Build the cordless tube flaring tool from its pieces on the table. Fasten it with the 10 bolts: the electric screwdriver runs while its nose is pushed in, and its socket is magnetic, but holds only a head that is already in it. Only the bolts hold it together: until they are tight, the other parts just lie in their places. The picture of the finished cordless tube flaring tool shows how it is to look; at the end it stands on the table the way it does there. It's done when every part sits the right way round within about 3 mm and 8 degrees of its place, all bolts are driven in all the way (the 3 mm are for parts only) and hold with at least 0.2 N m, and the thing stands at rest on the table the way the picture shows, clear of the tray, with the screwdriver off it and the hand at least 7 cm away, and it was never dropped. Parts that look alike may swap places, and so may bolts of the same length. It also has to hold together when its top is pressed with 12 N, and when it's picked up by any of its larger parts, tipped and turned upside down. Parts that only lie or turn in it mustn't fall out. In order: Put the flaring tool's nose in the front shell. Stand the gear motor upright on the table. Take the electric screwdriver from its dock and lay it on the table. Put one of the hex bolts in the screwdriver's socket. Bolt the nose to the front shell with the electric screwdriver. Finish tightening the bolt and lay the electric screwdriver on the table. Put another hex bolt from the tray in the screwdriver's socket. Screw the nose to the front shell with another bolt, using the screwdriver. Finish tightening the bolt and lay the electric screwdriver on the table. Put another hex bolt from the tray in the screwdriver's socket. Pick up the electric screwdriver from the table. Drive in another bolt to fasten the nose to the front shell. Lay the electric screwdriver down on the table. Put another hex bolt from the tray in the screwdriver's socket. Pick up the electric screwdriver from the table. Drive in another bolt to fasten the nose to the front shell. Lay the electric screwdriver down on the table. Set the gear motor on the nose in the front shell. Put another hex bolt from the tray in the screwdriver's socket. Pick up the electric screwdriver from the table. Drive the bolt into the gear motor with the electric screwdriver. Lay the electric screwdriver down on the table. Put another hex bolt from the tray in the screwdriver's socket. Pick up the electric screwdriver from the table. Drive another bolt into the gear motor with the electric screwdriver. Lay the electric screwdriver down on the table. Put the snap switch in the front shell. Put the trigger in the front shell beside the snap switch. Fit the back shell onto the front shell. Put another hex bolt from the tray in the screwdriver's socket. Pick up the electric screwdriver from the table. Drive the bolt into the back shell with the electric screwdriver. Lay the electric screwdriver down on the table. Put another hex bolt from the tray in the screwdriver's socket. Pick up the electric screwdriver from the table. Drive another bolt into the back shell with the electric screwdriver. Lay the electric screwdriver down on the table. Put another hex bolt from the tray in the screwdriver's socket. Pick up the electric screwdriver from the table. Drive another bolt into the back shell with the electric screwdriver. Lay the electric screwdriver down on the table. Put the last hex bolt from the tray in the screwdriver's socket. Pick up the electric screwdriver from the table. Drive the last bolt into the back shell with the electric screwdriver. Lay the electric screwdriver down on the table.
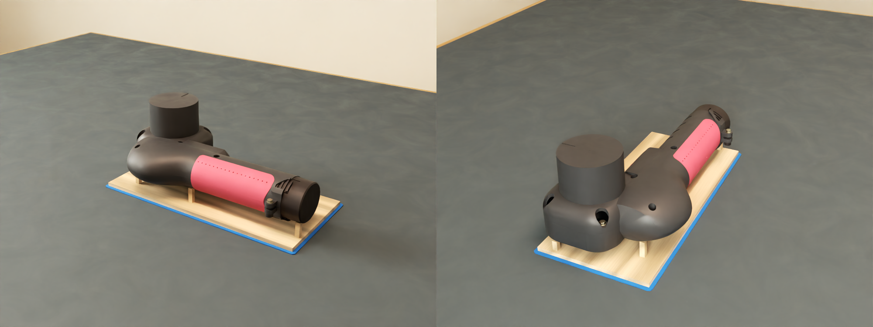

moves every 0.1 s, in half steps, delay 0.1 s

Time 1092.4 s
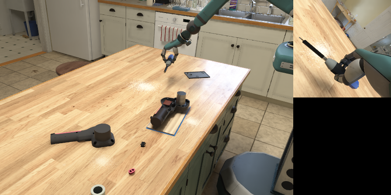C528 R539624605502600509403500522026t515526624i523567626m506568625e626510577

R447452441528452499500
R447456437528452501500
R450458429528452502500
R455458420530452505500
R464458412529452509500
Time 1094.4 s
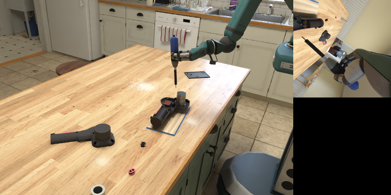C528 R540589522409512539461501408026t516526624i523567626m506567625e634496538

R522572474508494519500
R509570489
R504552498t500529490
R504540502
R500524502500500500500
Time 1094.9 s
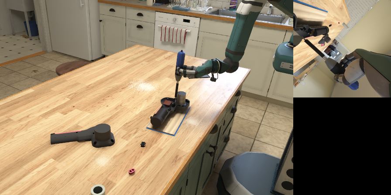C528 R544605517406500535465501406026t516526624i523567626m506567625e622514531

R500510500
Rt501529489i499482494
R502498500
hold
hold
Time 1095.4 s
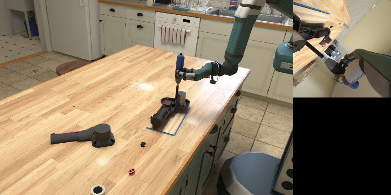C528 R544607517406500535465502406026t515526624i524567626m506567625e621515531

Ri497483494
hold
hold
Rm500488495
hold
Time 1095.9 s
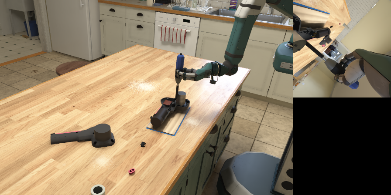C528 R544607517406500535465502406026t515526624i524567625m506567625e621515531

hold
hold
hold
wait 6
Rt502529489
hold
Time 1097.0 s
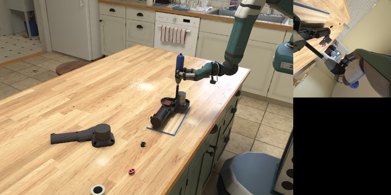C528 R544607517406500535465502406026t515526624i524567625m507567625e621515531

hold
hold
R505506507498500500500
R513520513496502502500t503529489
R515522513496502502500
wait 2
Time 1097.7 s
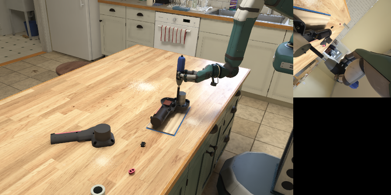C528 R546610519407500536464499407026t516526624i524567625m507567625e620518531

hold
R500498502
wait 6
Rm499488496
hold
hold
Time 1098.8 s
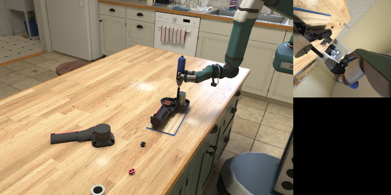C528 R546610519407500536464499407026t516526624i524567626m507567625e619519532

hold
Rt502529490m499487495
hold
R502500500
R504500502
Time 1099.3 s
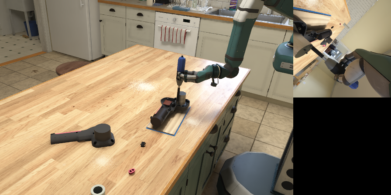C528 R546610519407500536464499407026t516526624i524567626m507567625e619519532

R504502504
R502504504
R502508502
R500508500
R502506500
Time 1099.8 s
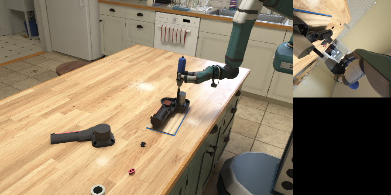C528 R547611520407500536464499407026t516526624i524567625m507567625e619520532

hold
hold
R500504502
hold
R500504500500500498500
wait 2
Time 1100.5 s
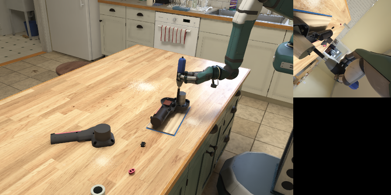C528 R547612520407500536464499407026t515526624i524567625m506567625e618520532

hold
R502502502
R502496502
R500492502
R500492502
R500490502m499488496
